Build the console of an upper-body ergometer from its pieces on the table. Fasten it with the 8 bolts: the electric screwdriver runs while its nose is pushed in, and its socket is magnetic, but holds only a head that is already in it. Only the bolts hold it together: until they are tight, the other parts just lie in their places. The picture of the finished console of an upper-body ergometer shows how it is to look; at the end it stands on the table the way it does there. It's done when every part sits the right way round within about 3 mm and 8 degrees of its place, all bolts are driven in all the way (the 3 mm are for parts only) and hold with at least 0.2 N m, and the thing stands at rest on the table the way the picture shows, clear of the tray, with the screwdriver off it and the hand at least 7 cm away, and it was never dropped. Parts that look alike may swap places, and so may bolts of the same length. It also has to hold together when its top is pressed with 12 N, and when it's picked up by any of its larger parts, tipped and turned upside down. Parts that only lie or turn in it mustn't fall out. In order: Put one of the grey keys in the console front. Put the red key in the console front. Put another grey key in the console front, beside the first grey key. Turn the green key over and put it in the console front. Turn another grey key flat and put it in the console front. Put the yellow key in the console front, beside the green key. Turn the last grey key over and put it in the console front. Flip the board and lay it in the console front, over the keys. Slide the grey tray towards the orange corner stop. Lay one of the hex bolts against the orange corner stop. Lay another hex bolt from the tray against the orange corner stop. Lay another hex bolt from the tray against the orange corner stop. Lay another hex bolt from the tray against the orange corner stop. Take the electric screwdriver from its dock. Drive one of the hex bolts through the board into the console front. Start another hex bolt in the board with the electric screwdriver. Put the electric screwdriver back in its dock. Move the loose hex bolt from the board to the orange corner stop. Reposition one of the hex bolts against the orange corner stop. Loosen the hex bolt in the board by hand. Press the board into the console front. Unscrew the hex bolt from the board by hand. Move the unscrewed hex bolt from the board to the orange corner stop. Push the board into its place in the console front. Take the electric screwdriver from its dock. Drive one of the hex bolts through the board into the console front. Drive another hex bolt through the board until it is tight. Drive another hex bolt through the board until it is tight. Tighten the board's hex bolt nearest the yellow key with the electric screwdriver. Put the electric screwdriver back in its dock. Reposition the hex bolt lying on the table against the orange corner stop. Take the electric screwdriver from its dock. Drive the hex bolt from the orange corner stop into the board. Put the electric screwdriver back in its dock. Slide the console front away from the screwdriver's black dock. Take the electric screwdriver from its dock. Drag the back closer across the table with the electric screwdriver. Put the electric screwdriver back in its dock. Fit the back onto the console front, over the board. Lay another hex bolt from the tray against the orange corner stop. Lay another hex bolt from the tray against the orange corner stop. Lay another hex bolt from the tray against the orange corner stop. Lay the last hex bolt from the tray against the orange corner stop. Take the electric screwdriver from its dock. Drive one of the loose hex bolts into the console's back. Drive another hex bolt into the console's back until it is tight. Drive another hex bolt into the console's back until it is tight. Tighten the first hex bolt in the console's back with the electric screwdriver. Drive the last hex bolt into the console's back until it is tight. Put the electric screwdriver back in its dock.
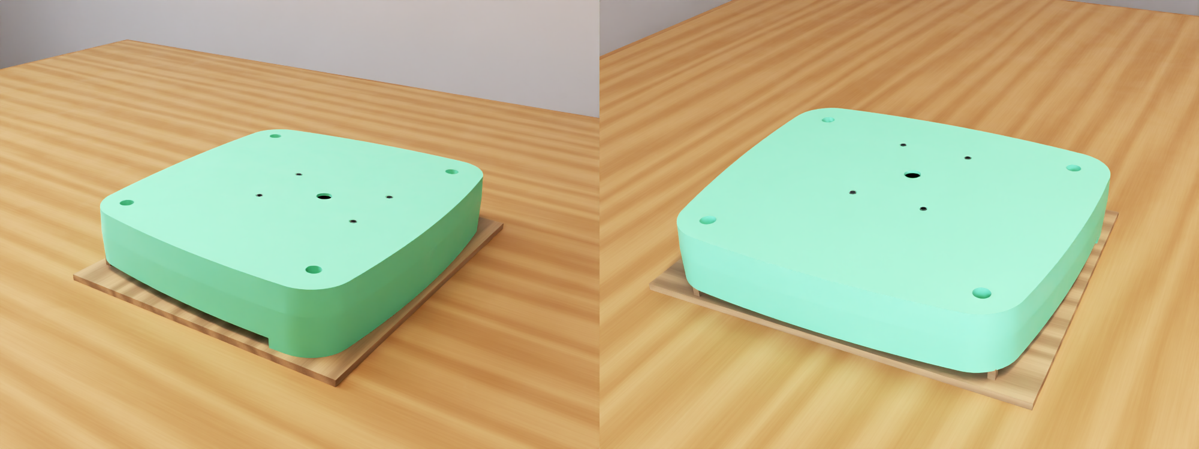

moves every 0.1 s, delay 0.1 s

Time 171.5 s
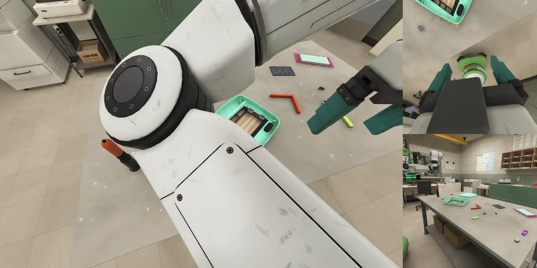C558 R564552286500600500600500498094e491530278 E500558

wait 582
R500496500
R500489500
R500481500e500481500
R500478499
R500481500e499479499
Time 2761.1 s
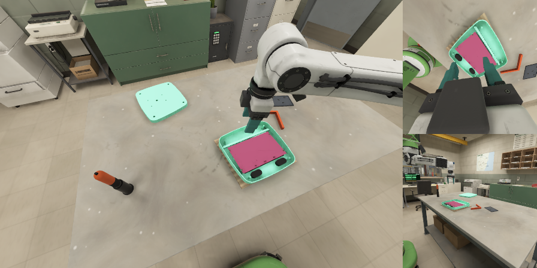C555 R534591322501600500497500600060e614537295 E480556

R450499489500474501500
R449500490499475500500e459497528
R448501490500475500500
R449501489500474500500
R449500489500474501500
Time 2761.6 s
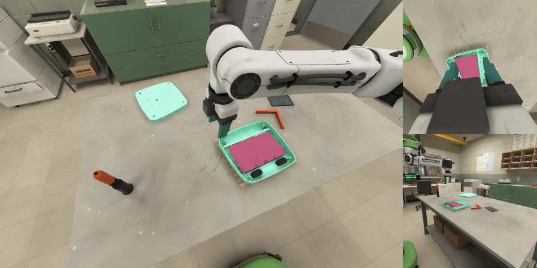C555 R510590317501600500456500590060e597536306 E480556

R449500490500474501500e452497518
R449500490500474501500
R448500491500474500500
R449500491500475500500
R450500491500475501500e451496505
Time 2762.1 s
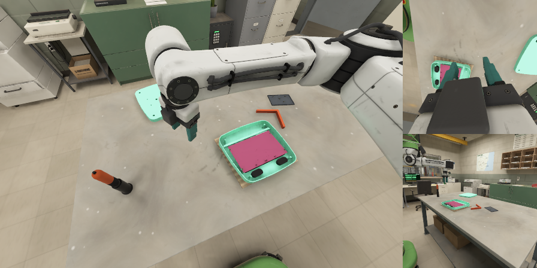C556 R480591310501600500418501557060e565536314 E480556

R450499491500474501500
R450500491500474501500
R450501490500474500500
R449498489500475501500
R449498488501475501500e451494492
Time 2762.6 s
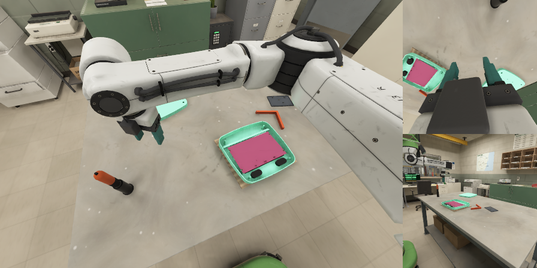C555 R454591306500600500401500513060e539534315 E480556

R451499488501474501500
R452498488500474501500
R453498489500476500500
R462499491500481500500
R473500494500486501500
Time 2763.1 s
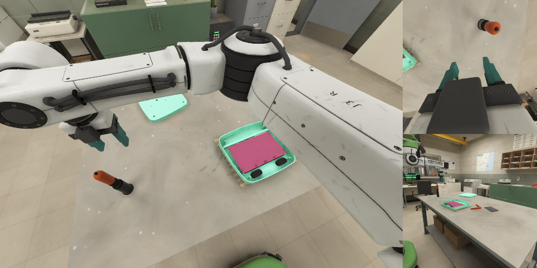C555 R430590300501600500405500470060e515532307 E480556

R486500498500493501500e488496495
hold
hold
hold
hold
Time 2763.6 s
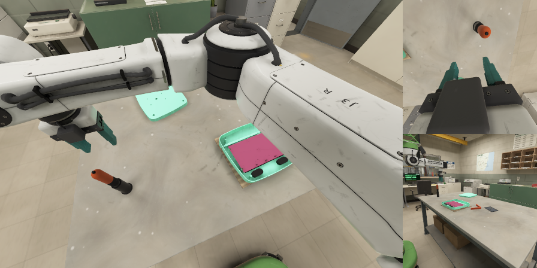C556 R426589299500600500406500465060e511531305 E480556

B499501500
B494506500
B486514500
B479521500
B477523500
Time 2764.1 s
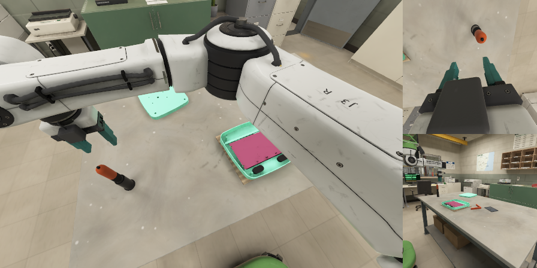C555 R423585301500600499406499465060e509527308 E480556

B478522500
B483517500
hold
hold
hold
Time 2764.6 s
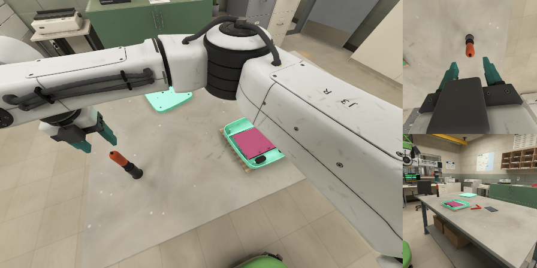C556 R427589301500600500407500464060e512531308 E480556

hold
hold
hold
hold
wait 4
R500500500
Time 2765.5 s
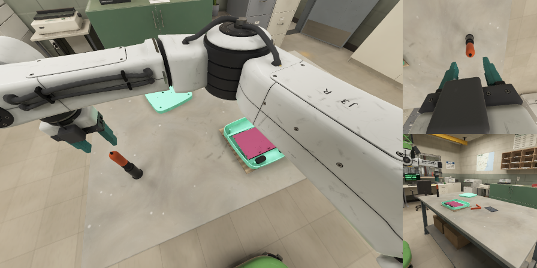C556 R426589301500600500407500464060e512530307 E480556

R499505499
R499511499
R499513499
R500511500
R501507500
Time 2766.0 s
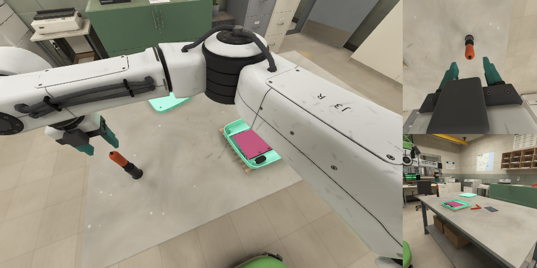C556 R426594301500600499407500464060e512533307 E480556

hold
hold
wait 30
R500501500500500500486
R499508500
R499517500
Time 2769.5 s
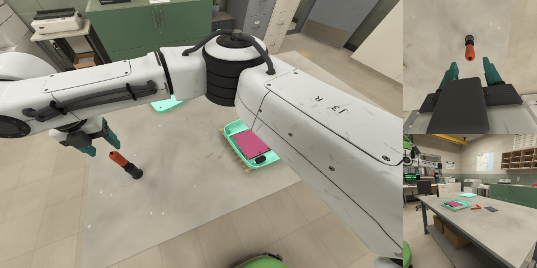C556 R426596301500600499407500464060e512535307 E480556

R499523500501500500500
R500524500
R501524500e498510498
R500522501500500500500
R500522500
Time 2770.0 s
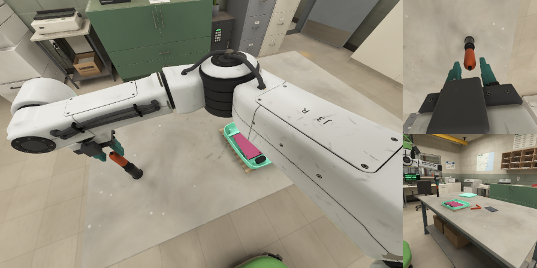C556 R426608301500600500407500464046e511541306 E480556

R500522499
R500519500
R500516500
R500509500
R500504499
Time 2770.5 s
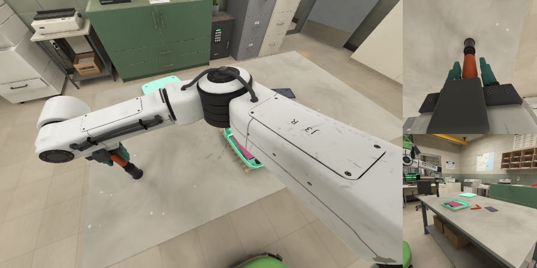C556 R426618301500600500407500464046e511547304 E480556

R500500500
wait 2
R500499500500500500460
R500499500500500500460
R500499500500500500460
hold
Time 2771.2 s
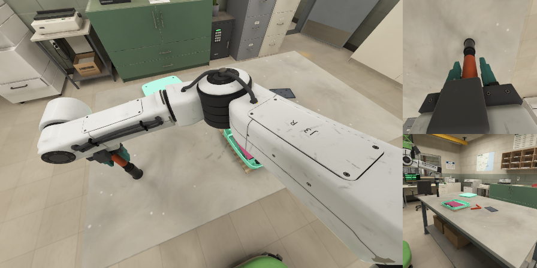C556 R426618301500600500407500464036e511547304 E480556

R500500499500500500464
R500500499
hold
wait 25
R500498499
R500492499
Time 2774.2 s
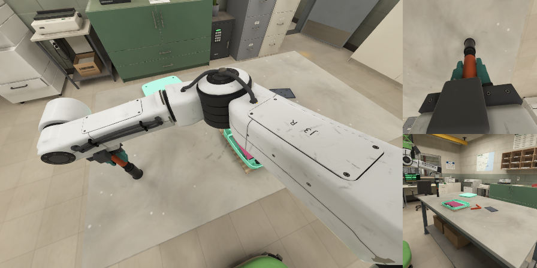C556 R426618301500600501407501464030e511546304 E480556

R500484499
R501479500e502487504
R502476502499500500500
R501470502
R500464501
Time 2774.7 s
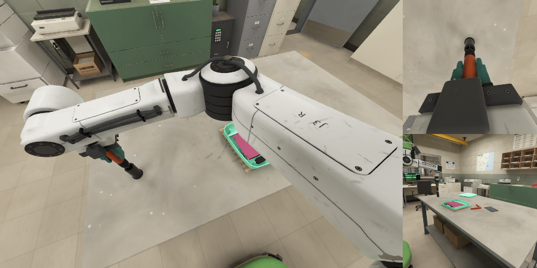C556 R426607301500600499407500464030e512541306 E480556

R500462501e501478503
R502463503500501500500
R507468508500506500500
R513476515501513500500
R522488526501523500500
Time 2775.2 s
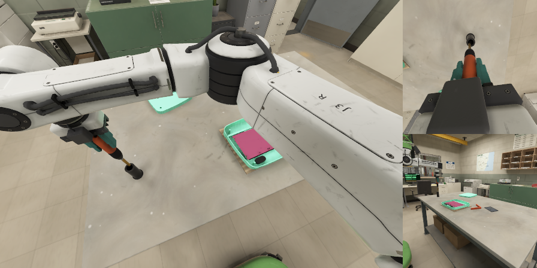C556 R428592303500600499405500469030e513533308 E480556

R529498534500530501500e530498513
R533503539500533501500
R532503540501533500500
R532503540501532500500
R533503540500533501500e530502508
